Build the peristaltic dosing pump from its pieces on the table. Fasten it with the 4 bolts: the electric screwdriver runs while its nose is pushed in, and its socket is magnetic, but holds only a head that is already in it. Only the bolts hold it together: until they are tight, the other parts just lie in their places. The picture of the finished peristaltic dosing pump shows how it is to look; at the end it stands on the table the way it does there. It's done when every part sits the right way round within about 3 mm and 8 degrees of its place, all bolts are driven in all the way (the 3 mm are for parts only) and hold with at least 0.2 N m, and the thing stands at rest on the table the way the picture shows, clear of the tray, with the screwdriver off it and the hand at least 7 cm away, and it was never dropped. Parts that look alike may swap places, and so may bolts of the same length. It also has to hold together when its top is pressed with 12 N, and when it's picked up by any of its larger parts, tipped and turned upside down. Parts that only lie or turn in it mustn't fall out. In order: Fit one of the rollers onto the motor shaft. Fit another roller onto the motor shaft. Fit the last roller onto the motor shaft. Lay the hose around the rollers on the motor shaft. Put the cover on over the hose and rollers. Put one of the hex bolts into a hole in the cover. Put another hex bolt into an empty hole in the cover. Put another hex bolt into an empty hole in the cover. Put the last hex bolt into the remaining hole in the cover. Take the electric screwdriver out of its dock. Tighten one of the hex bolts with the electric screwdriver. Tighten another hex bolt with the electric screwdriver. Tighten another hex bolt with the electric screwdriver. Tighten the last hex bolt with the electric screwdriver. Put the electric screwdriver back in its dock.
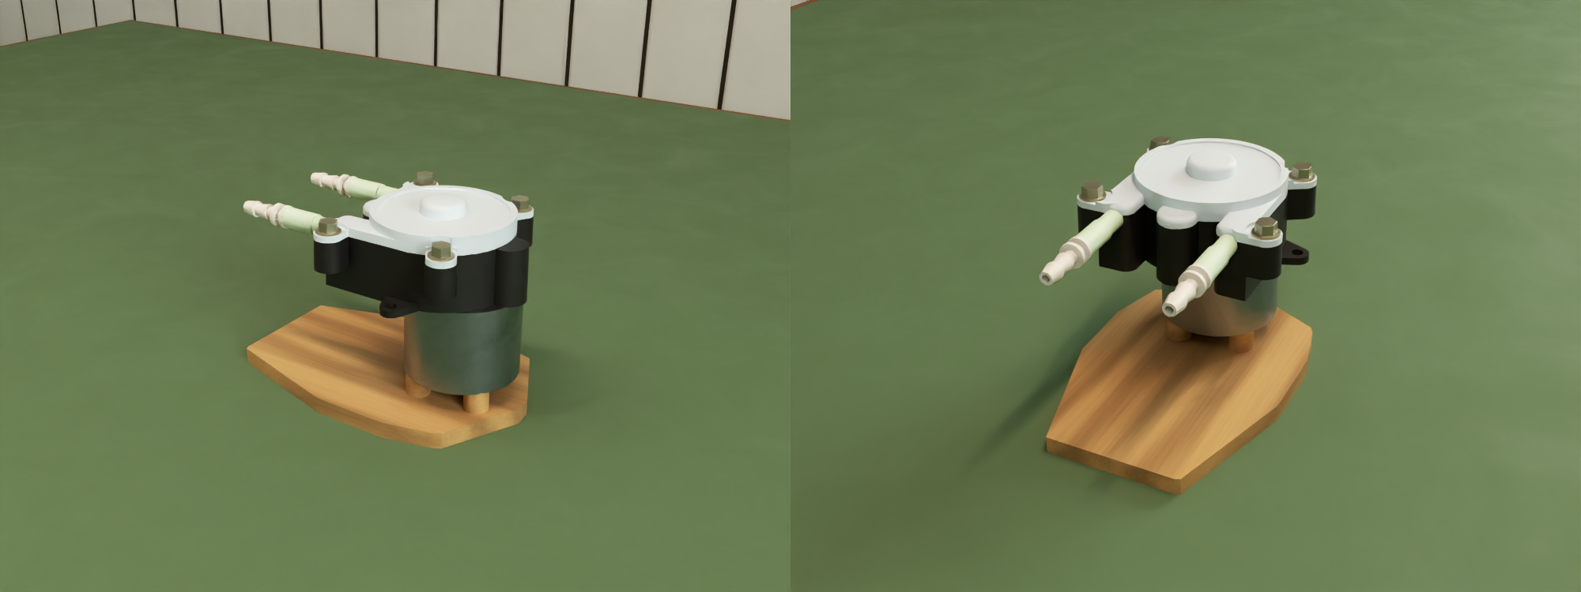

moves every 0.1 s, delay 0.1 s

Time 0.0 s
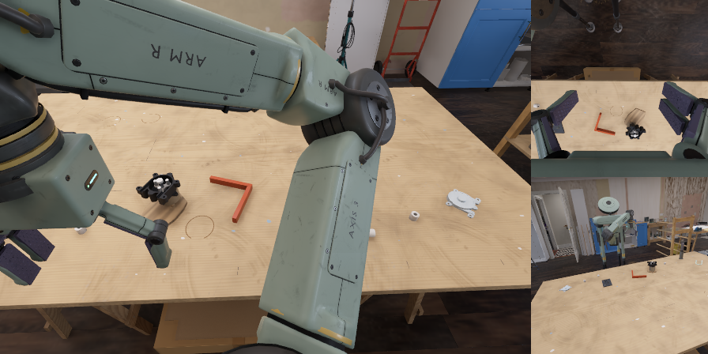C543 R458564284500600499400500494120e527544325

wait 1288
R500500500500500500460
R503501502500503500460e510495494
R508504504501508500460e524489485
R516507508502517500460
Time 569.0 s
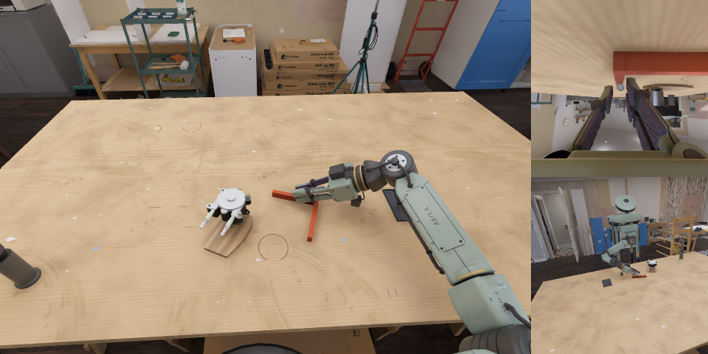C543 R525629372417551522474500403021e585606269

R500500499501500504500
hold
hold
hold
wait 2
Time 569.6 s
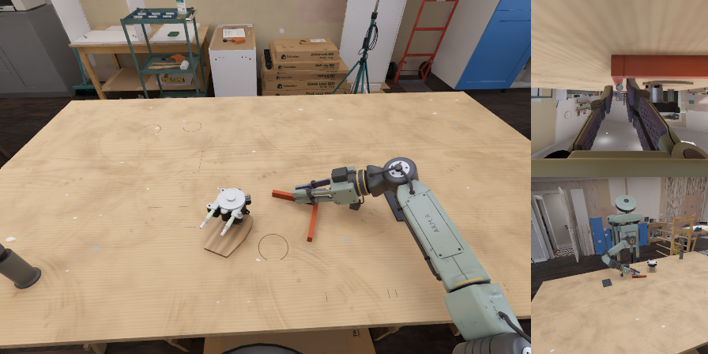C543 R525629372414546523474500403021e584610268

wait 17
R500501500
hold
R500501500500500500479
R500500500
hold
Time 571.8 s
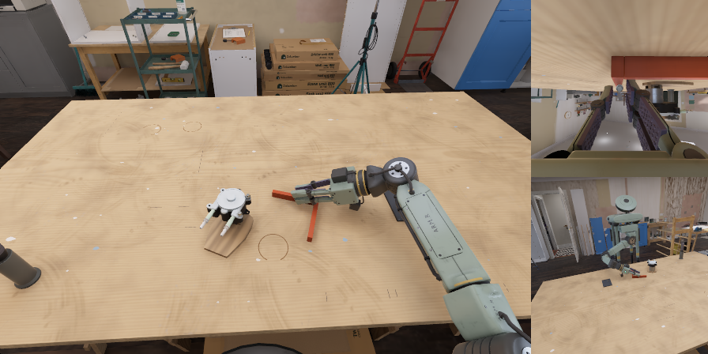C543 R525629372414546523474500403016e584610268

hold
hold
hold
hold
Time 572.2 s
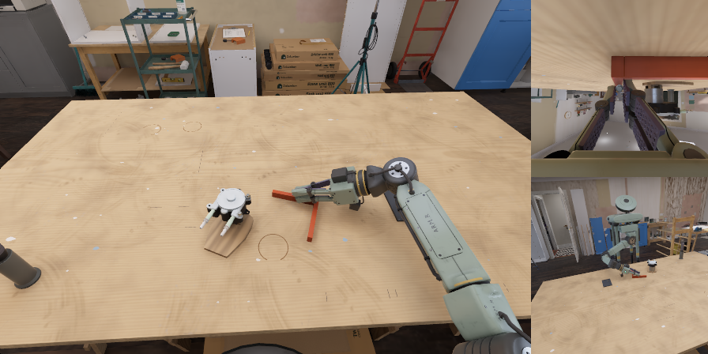C543 R525629372414546523474500403011e584610268

hold
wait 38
R500499500
R500498500500500499500
R500495500499500497500e501496502
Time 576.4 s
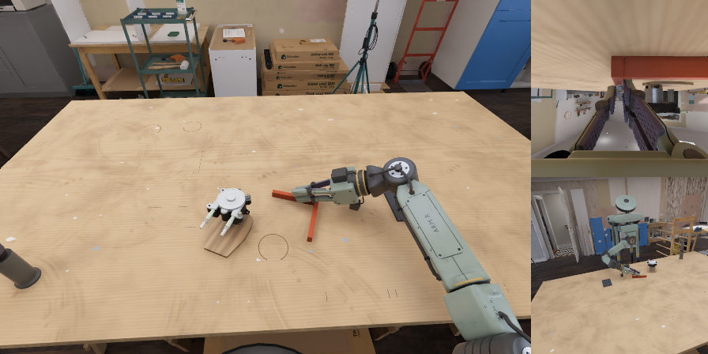C543 R525629372414546523474500403011e584610268

R500492501498500494500
R499488501497500489500
R498484501495500482500
R497482500494500477500
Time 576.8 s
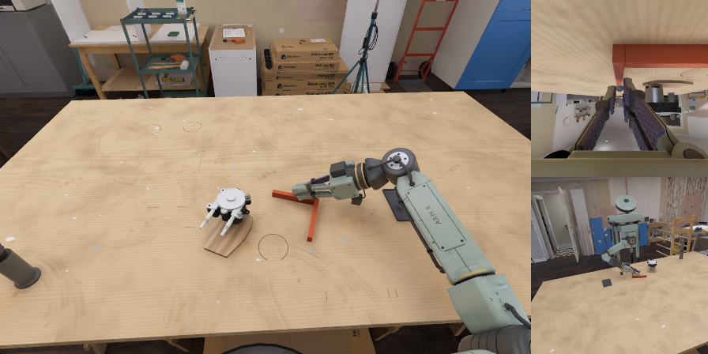C543 R524625372421558521474500403011e586599271

R496481500493500474500
R494480500493499475500
R490477498494498477500
R483475495495497481500
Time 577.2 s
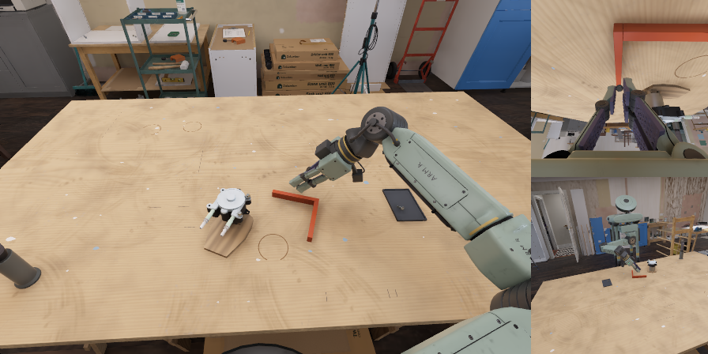C543 R522617372447584514475500403011e585573280

R475474491496496485500
R468474487497494489500
R463476485498492492500
R459477483499491493500e484477518
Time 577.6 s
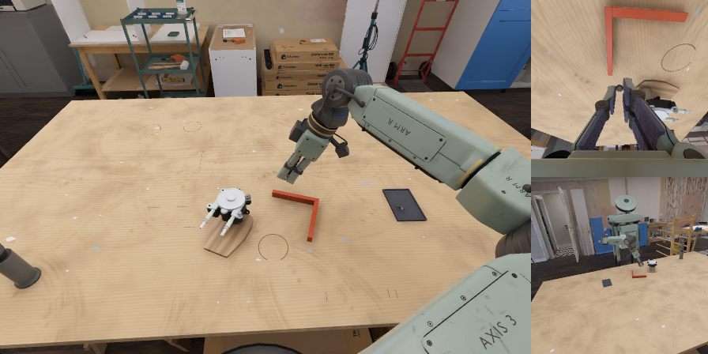C543 R511606367465594507482500402011e578557288

R458483483499491493500
R456488482499491492500
R455494481499491492500
R454499481500490492500
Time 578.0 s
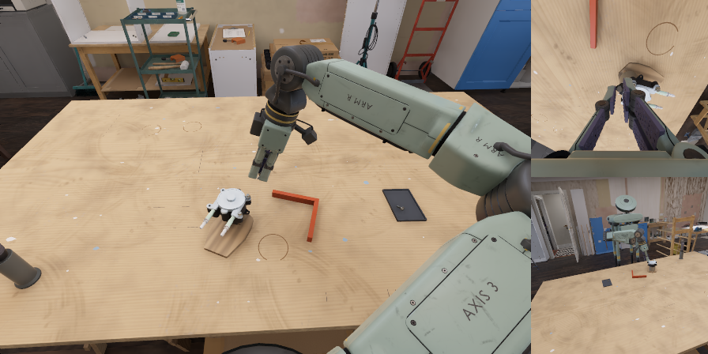C543 R495600361475597502494501400011e572550294

R454506481500490492500e473488526
R457511482500491493500e474503531
R463515486500493494500e477510529
R470515489500494496500
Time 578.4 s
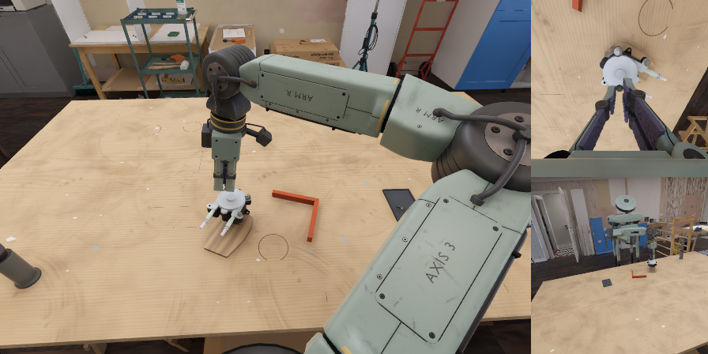C543 R476602352487599499508501400011e561545305

R481512492501496497500
R489508495501498498500
hold
R499500500
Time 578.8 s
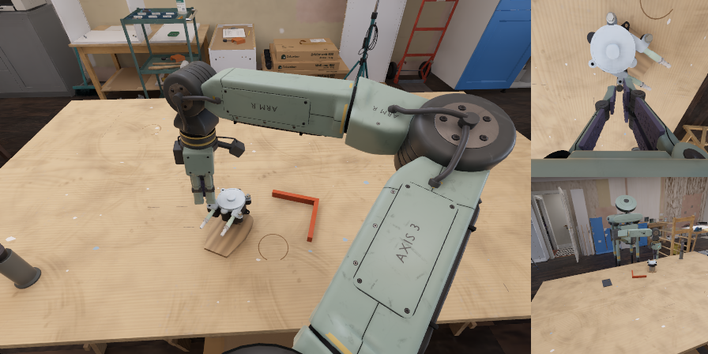C543 R466607348492600500514501401011e554546312

hold
hold
R500500500
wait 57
R501502499501500500500
R502503499502500500500
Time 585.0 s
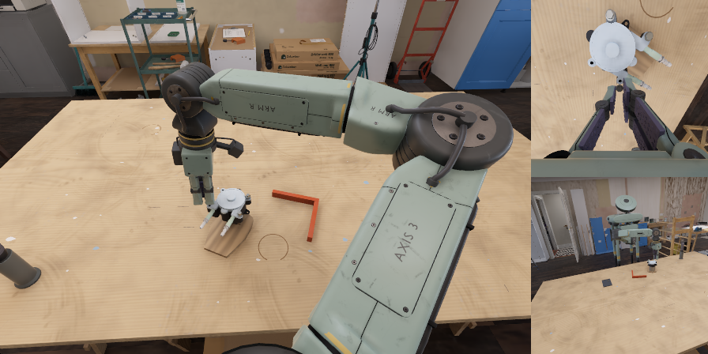C543 R466607348492600500514501401011e554546312

R503504500503500501500
R503504500504501501500
R502503500
R501503500
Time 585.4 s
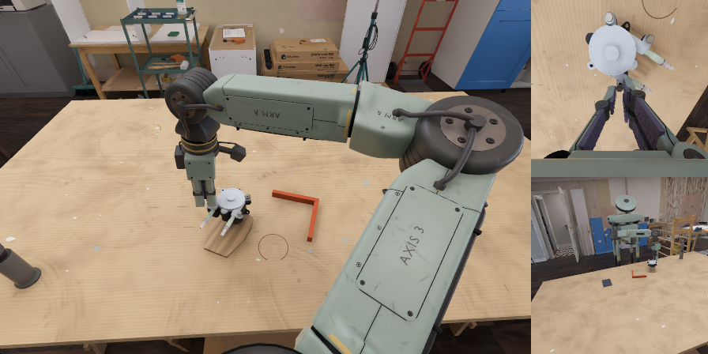C543 R467609348491600504514505401011e556546310

R501503500500500499500
R501502500
R501502500501500497500
R501502501501500495500e492496505
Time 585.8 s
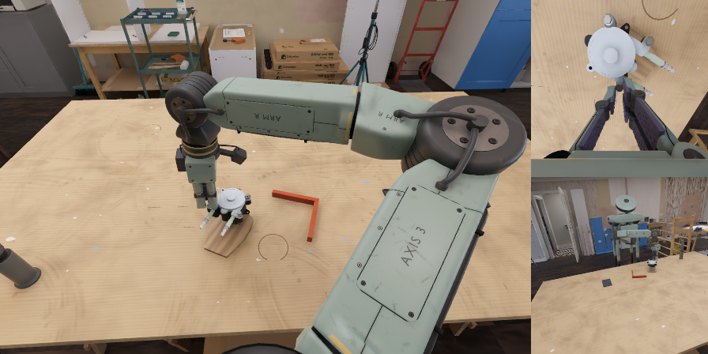C543 R468610348492600505513506401011e556546310

R500501501501500494500e490499508
R500502501501500494500e491503508
R500502500501500494500e492505508
R500501501500500495500
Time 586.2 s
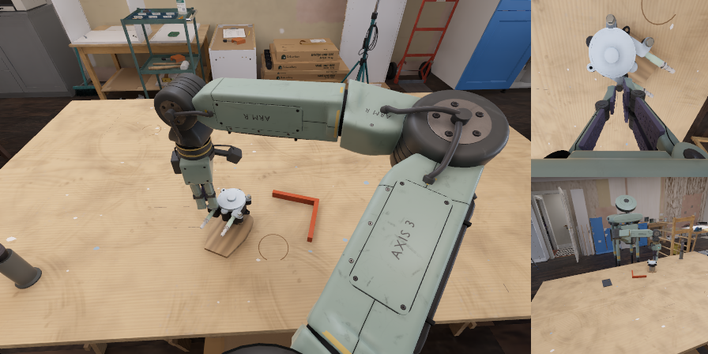C543 R467610348501600506514506401011e551546314

R500502501500500495500e492500507
R500502500501500494500
R500502500501500494500
R501501500501500495500
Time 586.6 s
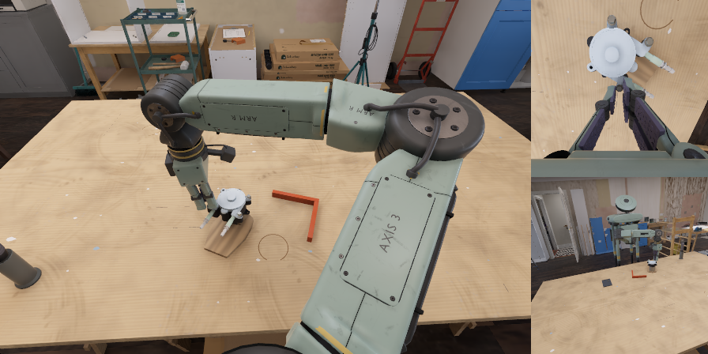C543 R467611348507600507515506401011e548546316

R501501500501500495500
R500502501501500494500
R500502501501501494500
R500501500501501495500
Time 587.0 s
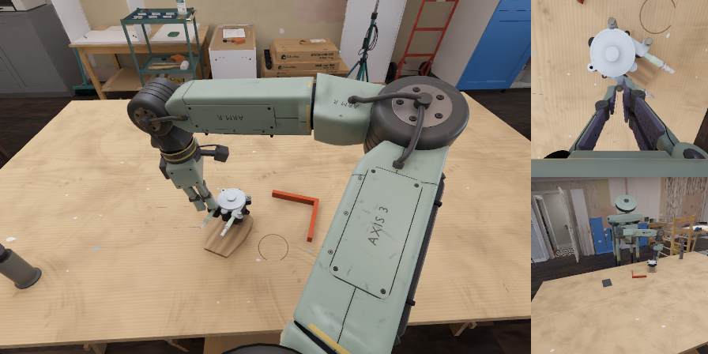C543 R466611348516598508515506401011e542543318

R500501500500500495500
R500501500500500496500
hold
hold
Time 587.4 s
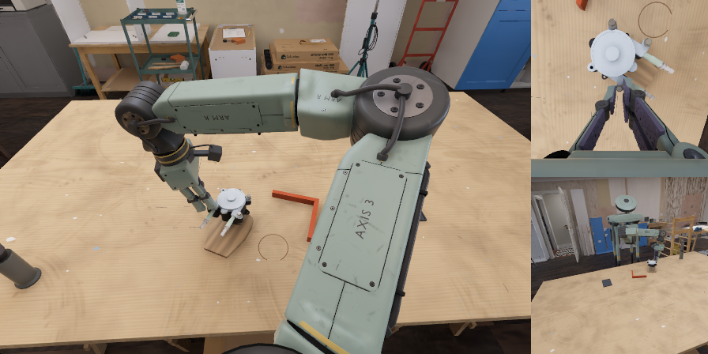C543 R466612348522597509515506401011e539541319

hold
hold
hold
hold
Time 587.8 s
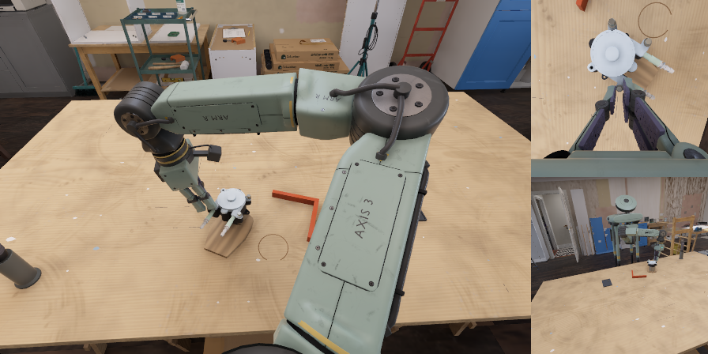C543 R466612348522597509515506401011e539542319

hold
hold
R500500500500500499514
R500500500500500499508
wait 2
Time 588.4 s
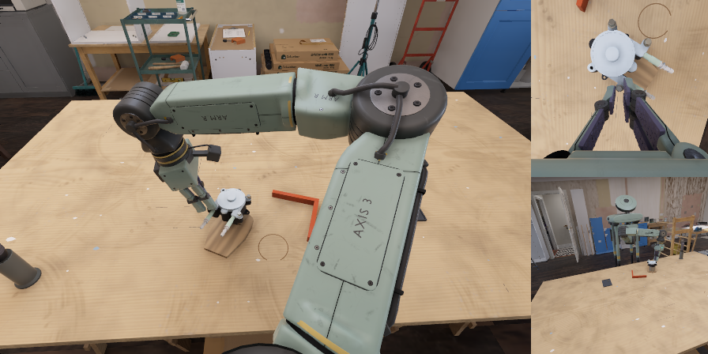C543 R466612348522597509515505401016e539541319

R500500500
hold
hold
hold
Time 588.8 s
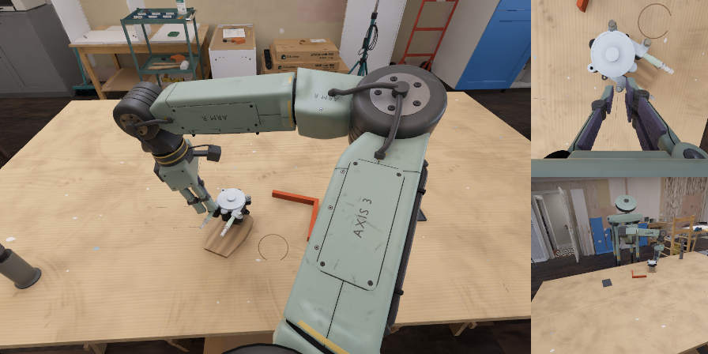C543 R466612348523597509515506401019e539541319

hold
hold
hold
hold
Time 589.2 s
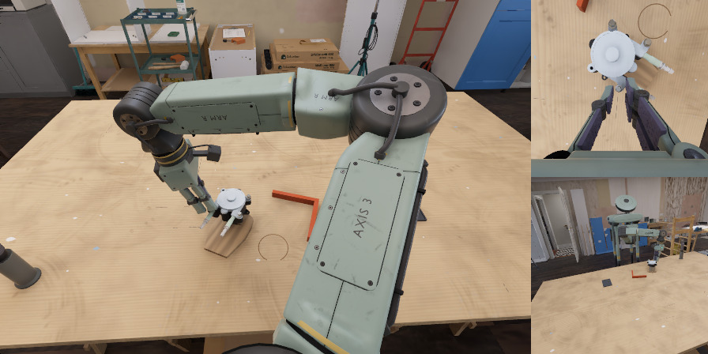C543 R466612348523597509515506401019e539541319

hold
hold
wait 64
R500499500
R500496500
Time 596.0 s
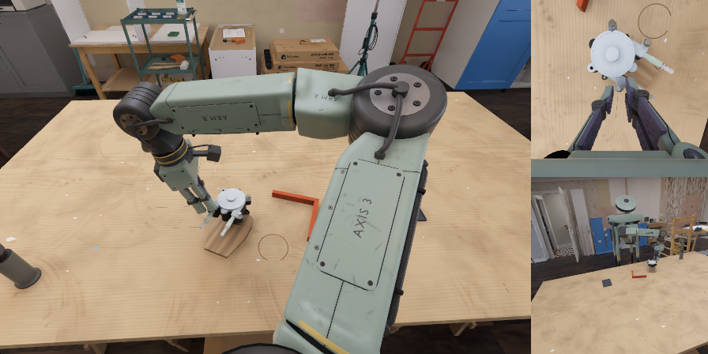C543 R466612348523597509515505401019e539541319

R503492499
R510488497500502501500
R519486495500504501531
R531485494499507501500
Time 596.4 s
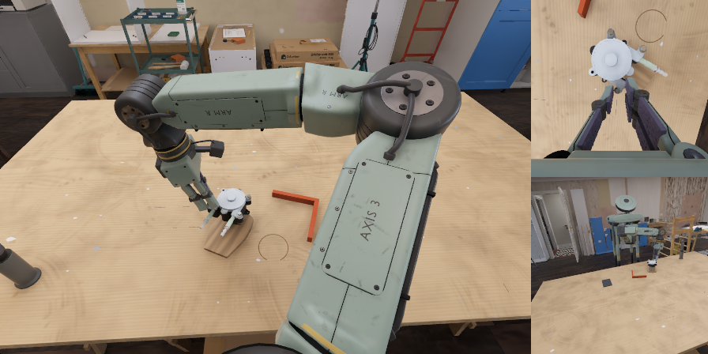C543 R469608347522597509513506401019e541540317

R541486492499509502500e535498474
R546489491499511502500
R550492491498512502500
R551495491498512502500
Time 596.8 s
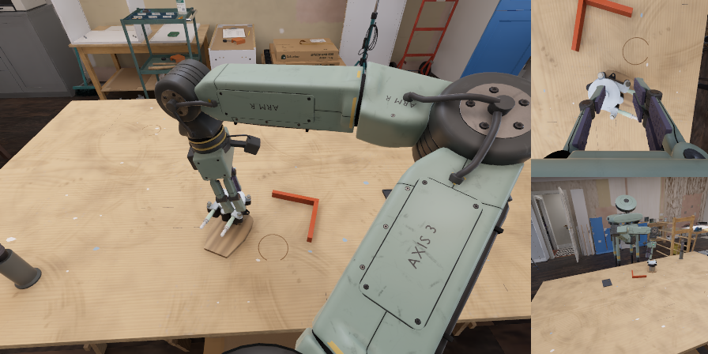C543 R486602344520598505499505400049e555539307

R553497492499512502500e535507461
R553499493499512502500
R551500496499512502500
R553501497499512502500
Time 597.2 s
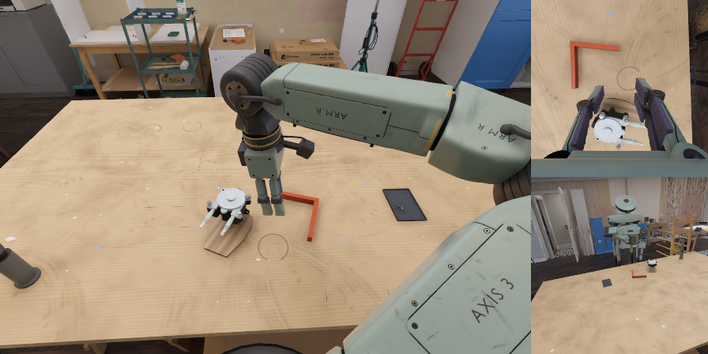C543 R509601341516599500481503402050e570540290

R553503498499512502500
R554505500499513502500e519513469
R553507503500513502500
R552508506500512502500
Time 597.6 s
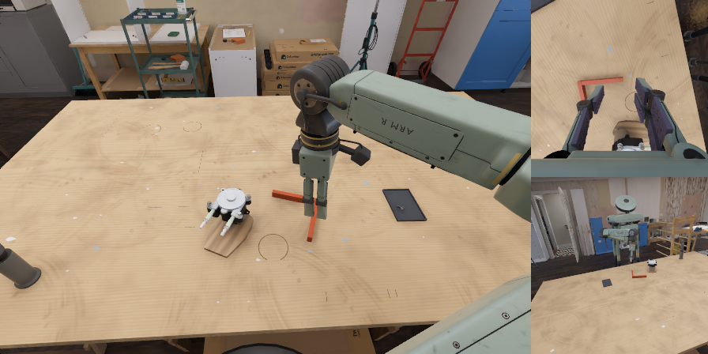C543 R532602341512599496463501407050e580545275

R551509508500512502500
R550510511500512501500
R550511513500512501500
R550512515501512502500e505514497
